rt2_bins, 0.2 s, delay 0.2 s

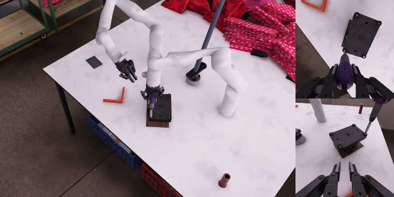R 419 -192 200, -13 73 -67, 98 17 0, 21. L 506 52 279, 0 0 -100, -87 50 0, 34. Camera 1298 722 1573, -47 -42 -78, -69 72 3

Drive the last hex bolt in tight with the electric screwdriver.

0 128 128 128 128 128 128 192 128 129 140 128 128 128 195
